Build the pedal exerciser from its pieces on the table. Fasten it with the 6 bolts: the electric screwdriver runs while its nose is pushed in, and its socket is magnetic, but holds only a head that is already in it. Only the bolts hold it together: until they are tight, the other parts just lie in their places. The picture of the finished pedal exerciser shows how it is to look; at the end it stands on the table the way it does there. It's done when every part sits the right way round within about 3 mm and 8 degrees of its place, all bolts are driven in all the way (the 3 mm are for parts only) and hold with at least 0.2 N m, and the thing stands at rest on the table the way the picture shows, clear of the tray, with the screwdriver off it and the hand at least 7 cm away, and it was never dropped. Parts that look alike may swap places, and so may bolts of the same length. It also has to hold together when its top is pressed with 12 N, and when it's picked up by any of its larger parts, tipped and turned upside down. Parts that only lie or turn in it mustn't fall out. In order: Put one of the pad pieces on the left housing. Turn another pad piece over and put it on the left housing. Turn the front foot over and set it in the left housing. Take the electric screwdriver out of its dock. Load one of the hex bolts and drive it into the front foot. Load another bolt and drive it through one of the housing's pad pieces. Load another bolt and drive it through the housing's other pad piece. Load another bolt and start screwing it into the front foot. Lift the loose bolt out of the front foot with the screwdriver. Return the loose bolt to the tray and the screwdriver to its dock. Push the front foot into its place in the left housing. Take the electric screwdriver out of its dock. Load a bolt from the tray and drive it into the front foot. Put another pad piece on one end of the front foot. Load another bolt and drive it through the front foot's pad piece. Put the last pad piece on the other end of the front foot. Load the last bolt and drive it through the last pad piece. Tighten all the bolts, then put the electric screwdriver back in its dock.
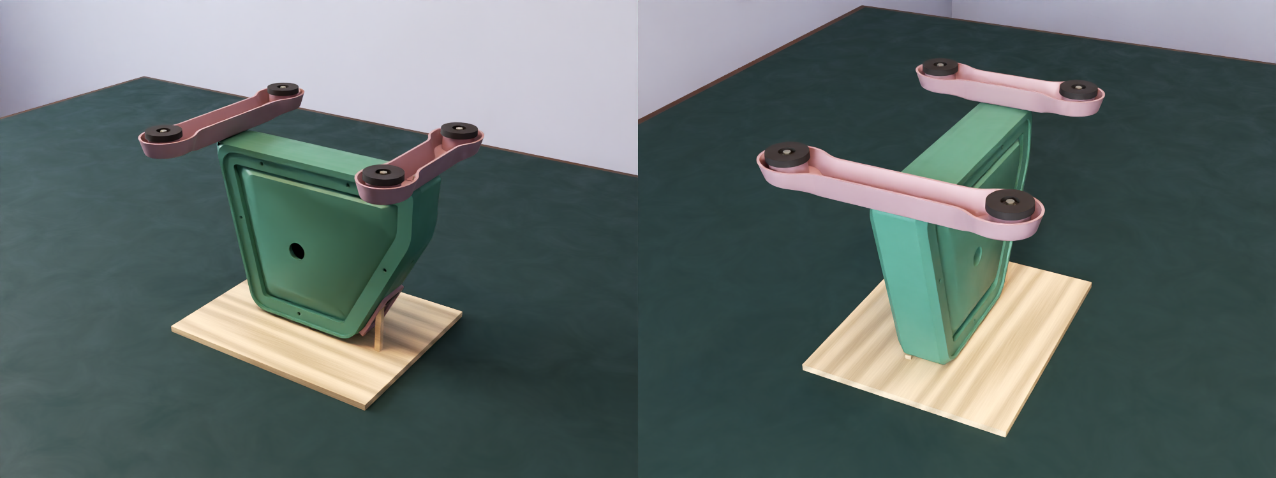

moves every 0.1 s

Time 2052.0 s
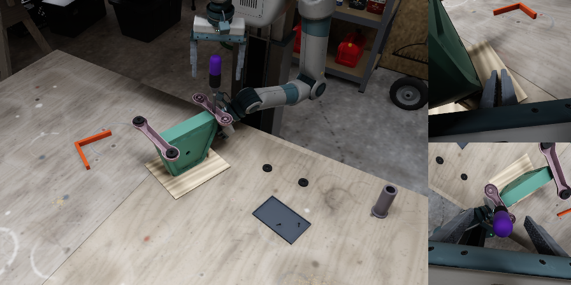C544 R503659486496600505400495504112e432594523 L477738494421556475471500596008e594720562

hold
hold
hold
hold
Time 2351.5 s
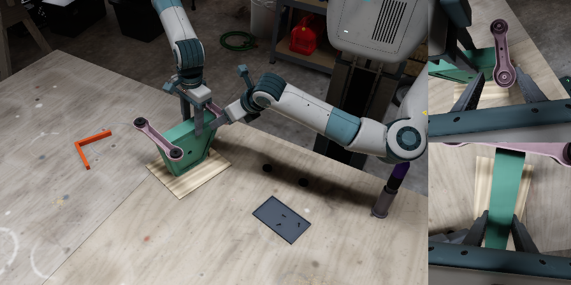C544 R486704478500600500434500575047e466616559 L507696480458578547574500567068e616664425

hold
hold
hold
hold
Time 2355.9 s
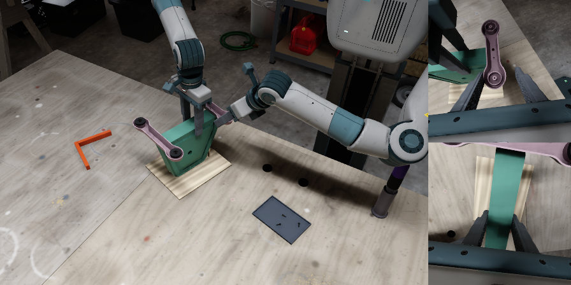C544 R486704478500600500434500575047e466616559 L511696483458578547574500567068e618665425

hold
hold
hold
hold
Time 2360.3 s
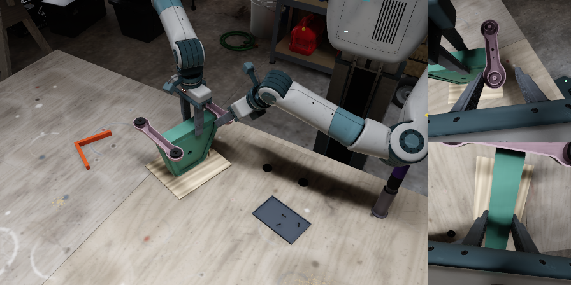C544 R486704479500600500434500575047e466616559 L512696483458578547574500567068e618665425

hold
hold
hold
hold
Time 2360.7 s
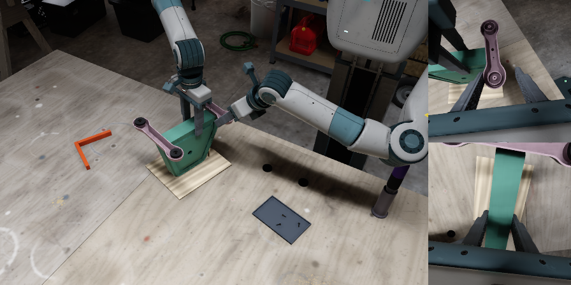C544 R486704478500600500433500575047e466616559 L512696483458578547574500567068e618665425

hold
hold
hold
hold
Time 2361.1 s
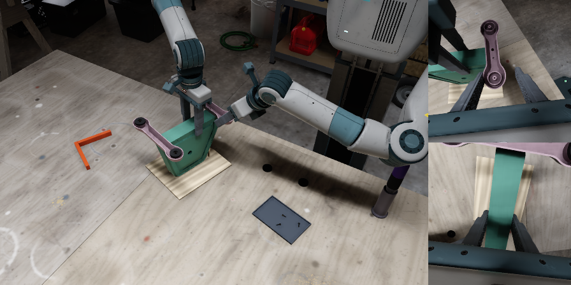C544 R486704478500600500434500575047e466616559 L512696483458578547574500567068e618665425

hold
hold
hold
hold
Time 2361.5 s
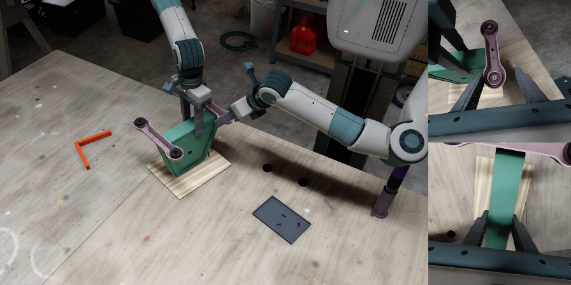C544 R486704478500600500434500575047e466616559 L512696483458578547574500567068e618665425

hold
hold
hold
hold
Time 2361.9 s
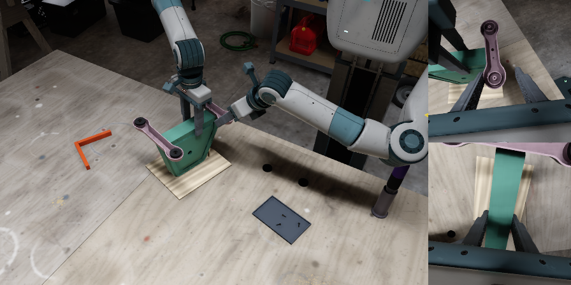C544 R486704478500600500434500575047e466616559 L512696483458578547574500567068e618665425

hold
hold
hold
hold
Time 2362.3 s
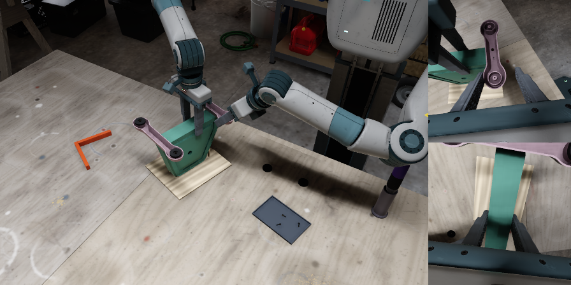C544 R486704478500600500433500575047e466616559 L512696483458578547574500567068e618665425

hold
hold
hold
hold
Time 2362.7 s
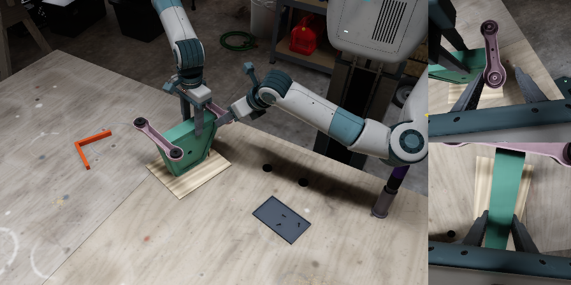C544 R486704478500600500434500575047e466616559 L512696483458578547574500567068e618665425

hold
hold
hold
hold
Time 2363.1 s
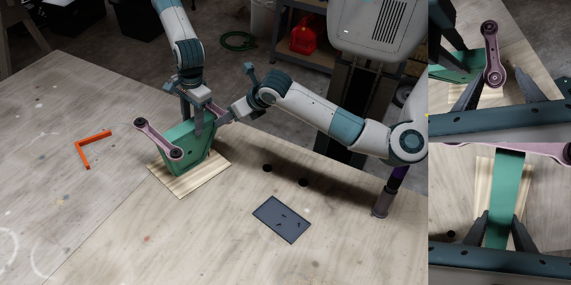C544 R486704478500600500433500575047e466616559 L512696483458578547574500567068e618665425

hold
hold
hold
L500499500
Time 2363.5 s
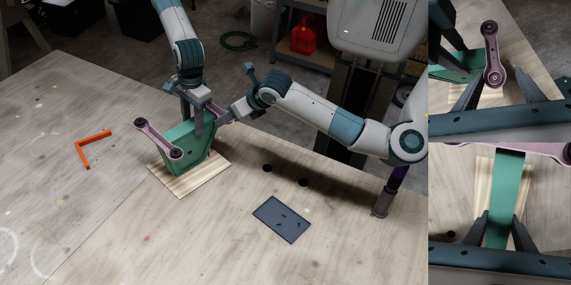C544 R486704478500600500434500575047e466616559 L512696483458578547574500567068e618665425

L499499499
L497498497
L496498496
L497496494
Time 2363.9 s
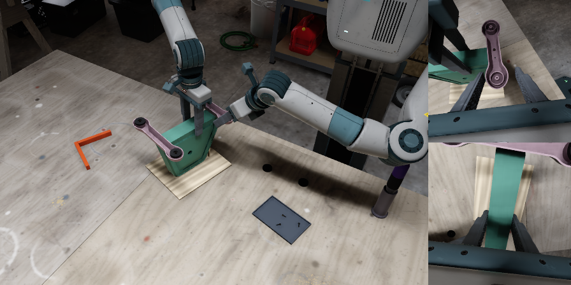C544 R486704478500600500433500575047e466616559 L511696482458578547574500567068e617665425

L501493494
L506488491
L512481487
L516474483
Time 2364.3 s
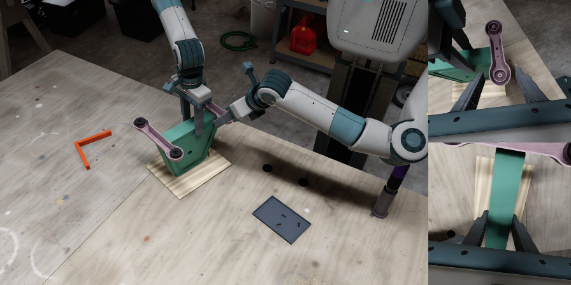C544 R486704479500600500433500575047e466616559 L511694480458578547574500567068e618663423

L517468482
L516468482
L514472486
L511479490
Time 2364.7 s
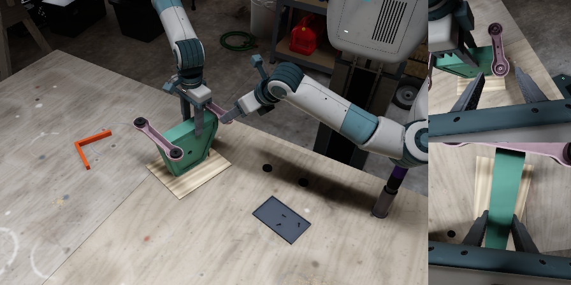C544 R486704478500600500434500575047e466616559 L516684474458578546574500568068e621659418

L508487494
hold
hold
hold
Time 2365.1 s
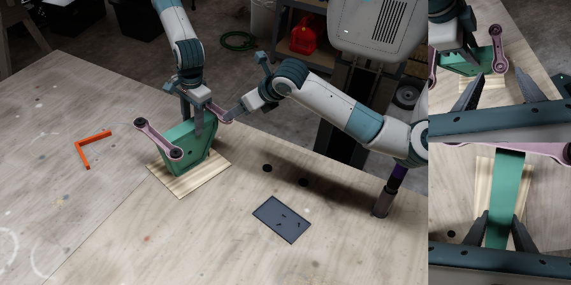C544 R486704478500600500434500575047e466616559 L517681473458578547574500567068e622657416

hold
hold
hold
hold
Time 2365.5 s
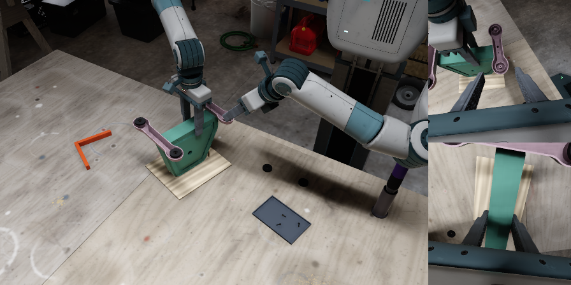C544 R486704478500600500434500575047e466616559 L517681473458578547574500567068e622657416

hold
hold
hold
hold
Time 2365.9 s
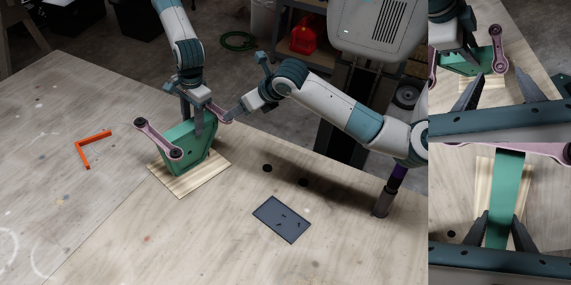C544 R486704478500600500434500575047e466616559 L517681473458578547574500567068e622657416

hold
hold
hold
hold
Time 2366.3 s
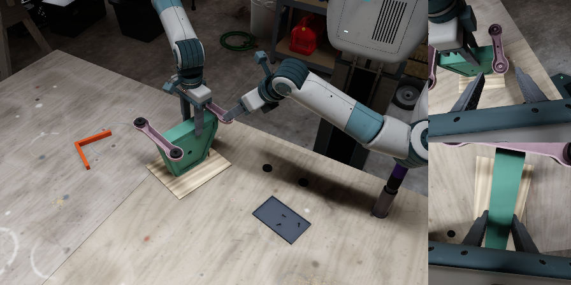C544 R486704478500600500433500575047e466616559 L517681473458578547574500567068e622657416

hold
hold
hold
hold
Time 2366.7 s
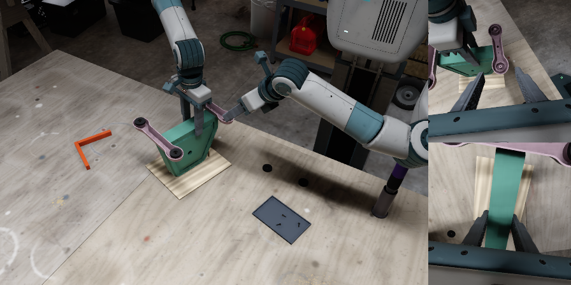C544 R486704478500600500434500575047e466616559 L517681473458578547574500567068e622657416

hold
hold
hold
hold
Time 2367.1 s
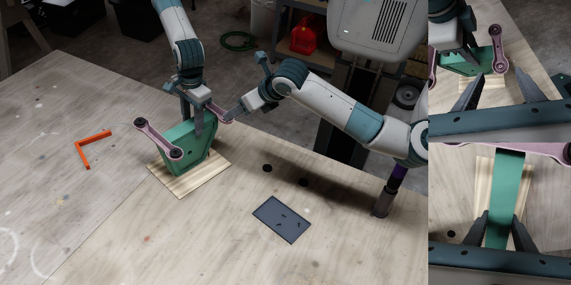C544 R486704478500600500434500575047e466616559 L517681473458578547574500567068e622657416

hold
R501499500500500500525
hold
hold
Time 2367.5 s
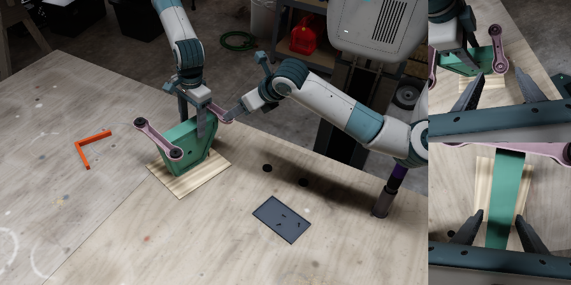C544 R486704478500600500434500575072e466616559 L517681473458578547574500567068e622657416

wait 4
R502498501
hold
hold
hold
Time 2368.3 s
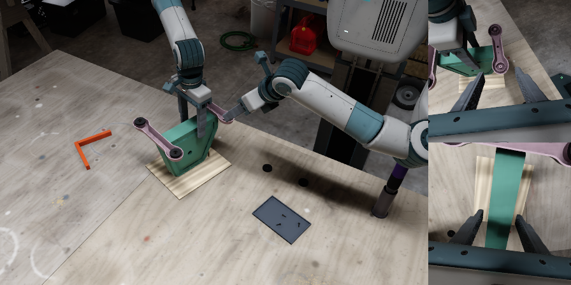C544 R486704478500600500433500575072e466616559 L517681473458578547574500567068e622657416

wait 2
R501496500
R501492500
R501484500
R501476500
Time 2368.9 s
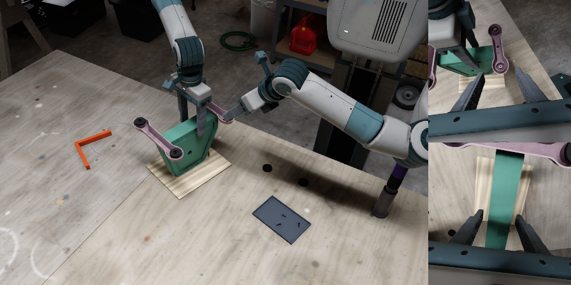C544 R486701478500600500433500575072e466615559 L517681473458578547574500567068e622657416

R501469500
R501465501e500485502
R502464501 Le498503502
R502464500e500484500
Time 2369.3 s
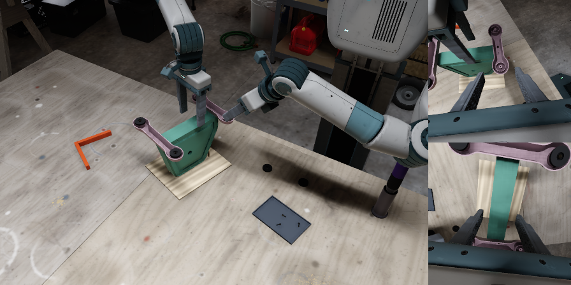C544 R485692478500600500434500575072e466611561 L517681473458578547574500567068e623657417

R503470500 Le498505502
R502475499e500489498
R503485500 Le498503501
Re500495498
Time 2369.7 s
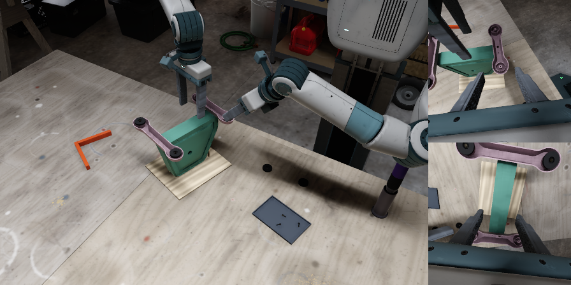C544 R486684478500600500434500575072e466608561 L517681473458578547574500567068e622657417

L501499501
hold
hold
hold
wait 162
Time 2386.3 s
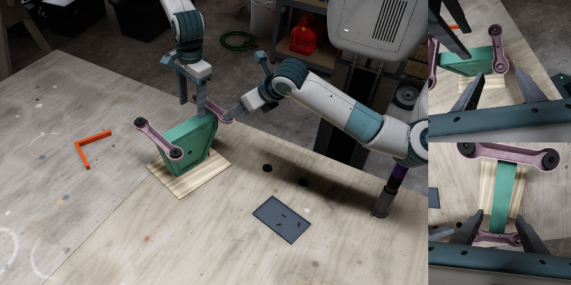C544 R486684478500600500434500575072e466608561 L517681473458578547574500567068e622657417

R501499500500500500490 L502499500
R504498499 L505499498
R509498498 L509499495499500500500
R518498495 L519497488498500499500
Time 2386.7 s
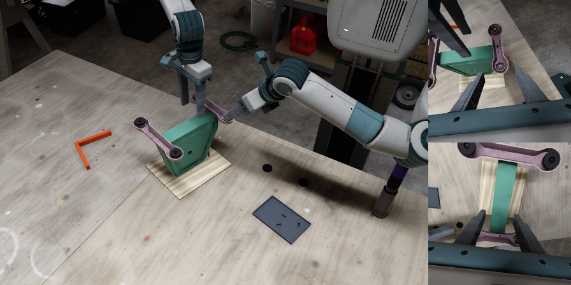C544 R486683478500600500434500575062e466608560 L518681472458578547574500567068e623657417

R528498491 L529496481497500498500
R540498486500499501500 L540495472496500496500
R551497481 L548495465496500495500
R559496478e504496454 L555494461495500495500
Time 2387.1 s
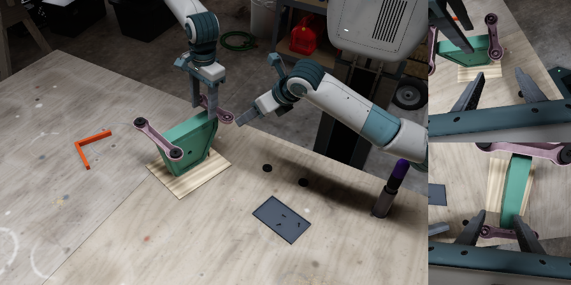C544 R497683474500600500433500574062e467608553 L528680465460581544574500567068e631655411

R563495477 L560494458494500494500e545488475
R564495477e509494447 L562493458494501494500
R564495478 L563494457494501494500
R564494477500499499500 L564494456494501494500
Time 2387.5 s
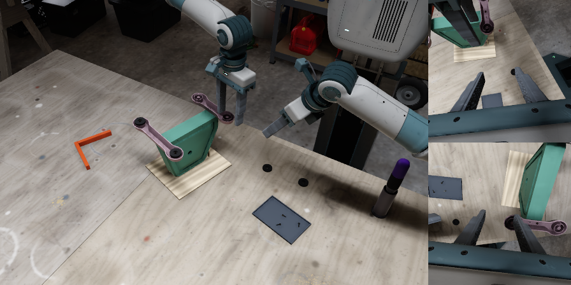C544 R516682467499600500433499574062e469606537 L547679452465585538574500567068e646652403

R564494477 L565494455493500493500
R566494477 L566494456493500493500
R567494479e525494439 L565495456493500493500
R567495480499499500500 L565495456494500493500
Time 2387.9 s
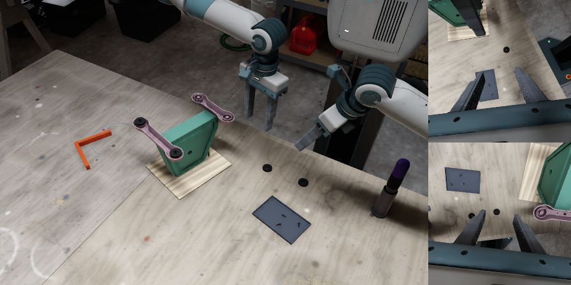C544 R536680460500600500432499574062e475605518 L566677438470590532574500568068e663647398

R566495480 L565495456494500494500
R565497479 L565493456494500494500
R564497477500499499500 L565492456494501494500
R564498477e542499444 L564492457493501493500
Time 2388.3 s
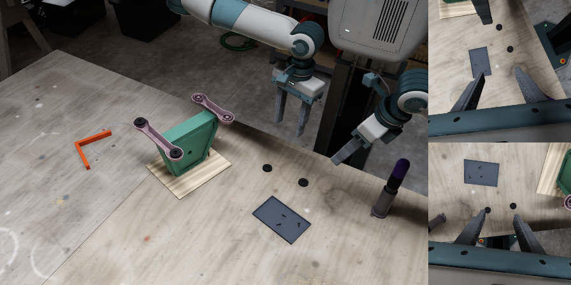C544 R554679454499600500432500573062e486603499 L584676425475593527574500568068e682642395

R564498478500499499500 L563492457493500493500
R564499478 L563493457493500493500
R564499478 L564492456494500494500
R565498478499499500500 L565492457494500494500
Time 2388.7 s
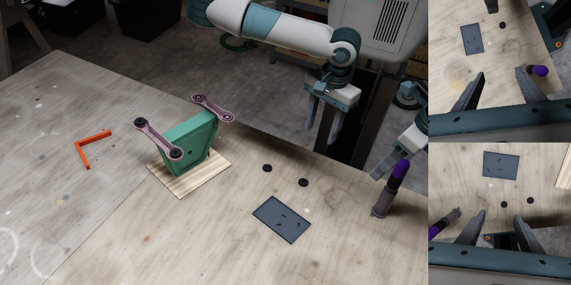C544 R576679446500600500431500573062e501603483 L606673410482597519574500567068e699636396

R566498479 L564492457494500494500
R566497480 L562491458493500493500
R566498481e558499463 L560491459493500493500
R564498480 L560491460493500493500
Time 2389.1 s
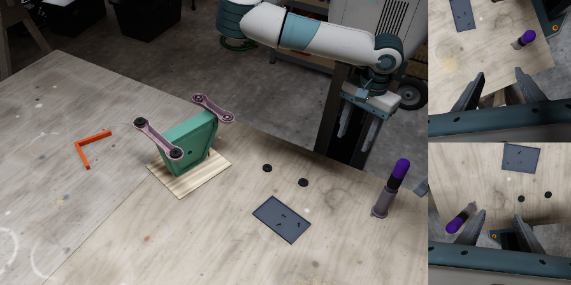C544 R597679439499600500431499572062e519603469 L626671396488598513574500567068e714631400

R563498478500499499500 L562492461493500493500
R561499478 L561493460493500494500
R557500479 L559494459493500494500e533486515
R549502483 L552495461494500495500
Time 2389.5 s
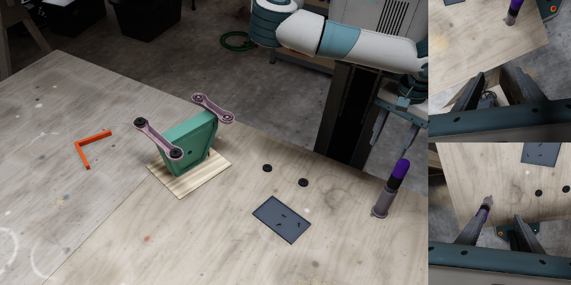C544 R616679432499600501430499572062e537603460 L645669383495600506574500567068e726627405

R538502487 L545495466495500495500
R525503492 L534496474496500496500
R514502495 L524496482497500497500
R506502498 L514496490
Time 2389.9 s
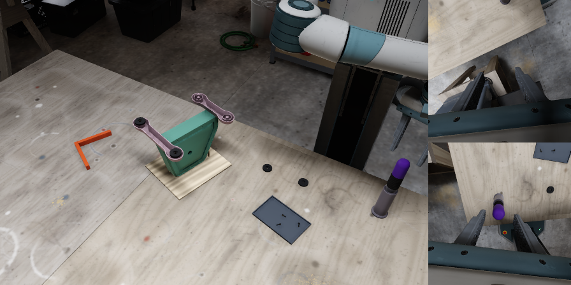C544 R626680428500600501430499572062e547604457 L657668374498600502574500567068e732624408

R502501500499499500500 L507497496
R501500501 L503498500499500499500
hold
hold
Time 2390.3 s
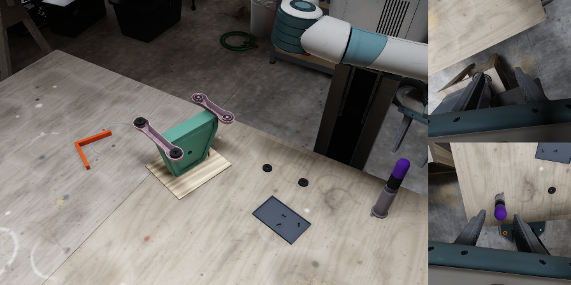C544 R627680427500600500430500571062e548604457 L660668372500600501574500567068e733623408

hold
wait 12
R500501503
R500504504
R499512505
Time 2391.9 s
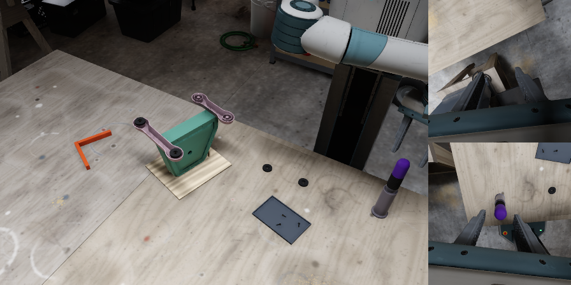C544 R627681428500600500429500571062e548604457 L660668372500600501574500567068e733624408

R498521505
R498533505
R498542504
R499546503
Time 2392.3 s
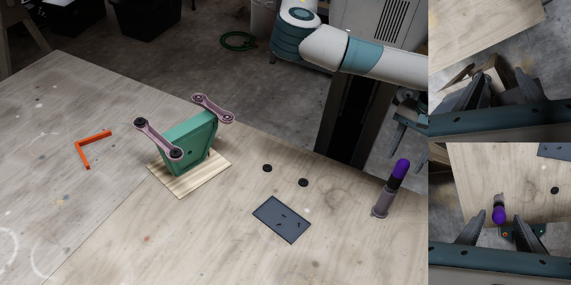C544 R627688428500600500430500571062e548609457 L660668372500600501574500567068e733624408

R499545502
R501539502
R501532502
R501522502
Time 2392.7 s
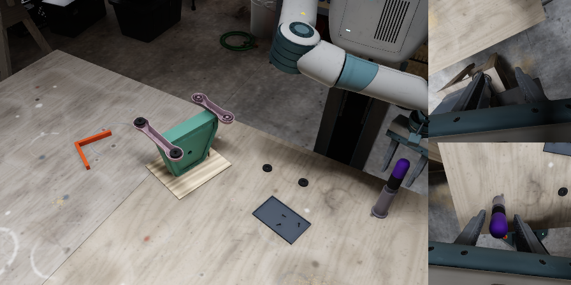C544 R627703429500600500429499571062e549618457 L660668372500600501574500567068e733624408

R500514502
R499507501
hold
hold
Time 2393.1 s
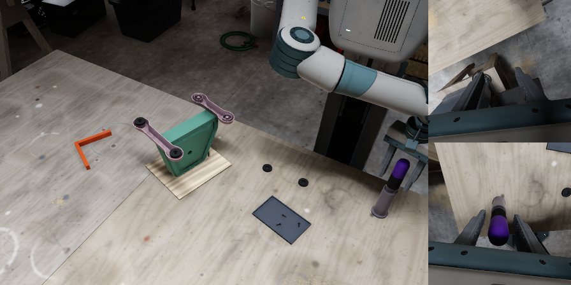C544 R627706429500600500429500571062e549620457 L660668372500600501574500567068e733623408

hold
R500499502499500500460
R500499502499500500460
R500499502500500500460
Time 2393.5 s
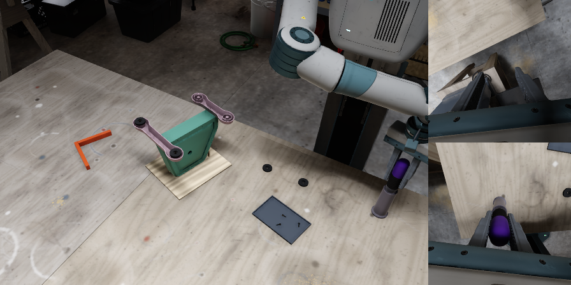C544 R627706429500600499429501571033e549620457 L660668372500600501574500567068e733624408

R499500503500500500490
R498500503501500500490
R498500503500500500490
hold
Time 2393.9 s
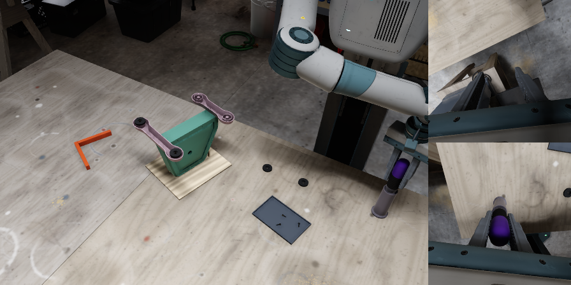C544 R627706429501600499430501571033e548620457 L660668372500600501574500567068e733623408

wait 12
R499498503
R499495503
R499489503
R499480502
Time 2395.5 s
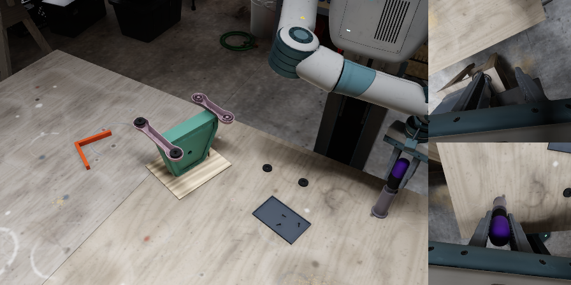C544 R627706429500600499430501571033e548620457 L660668372500600501574499567068e733624408

R500470501
R502458500
R502451501
R501447502
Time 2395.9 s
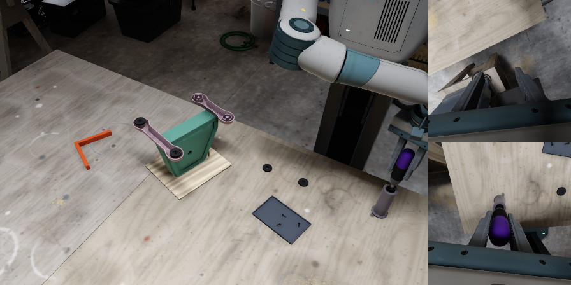C544 R627695429500600499430501571033e548613457 L660668372500600501574500567068e733623408

R499447502
R498447502
R498451502
R499456501
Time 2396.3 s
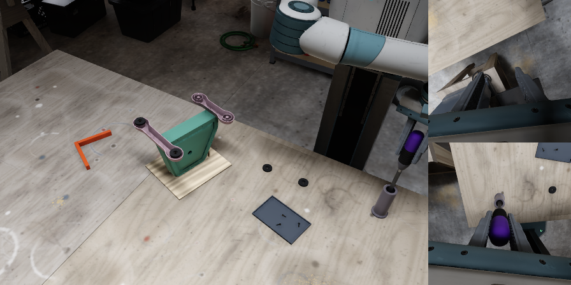C544 R627679429500600499430501571033e547604457 L660668372500600501574500567068e733623408

R500464501
R500473500
R500481501
hold
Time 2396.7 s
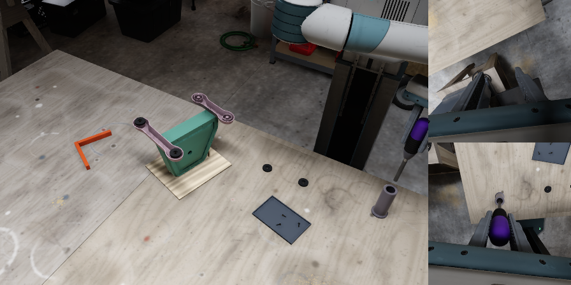C544 R627670428500600499430500571033e547598458 L660668372500600501574500567068e733623408

hold
hold
hold
hold
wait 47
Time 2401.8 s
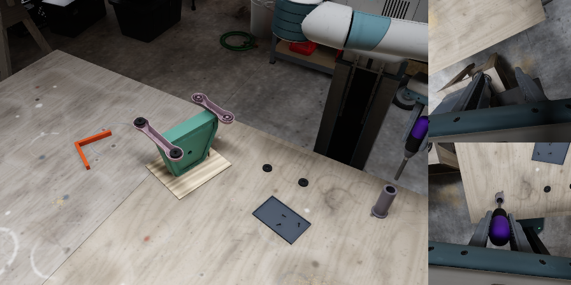C544 R627669428500600499430500571033e547597458 L660668372500600501574500567068e733623408

B500498500
B500491500
B501479500
B501467500
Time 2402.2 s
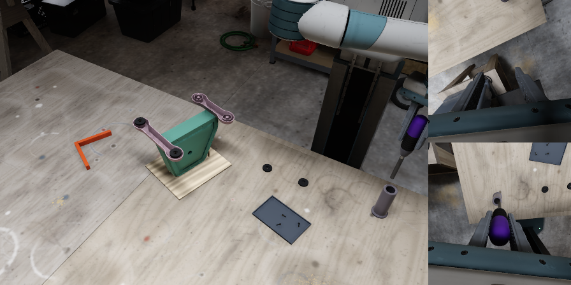C544 R624669431499600500430500571033e544597460 L656668374499600501574500567068e730624410

B502456500
B502447500
L499498502 B502439500
R500498501 B502434500
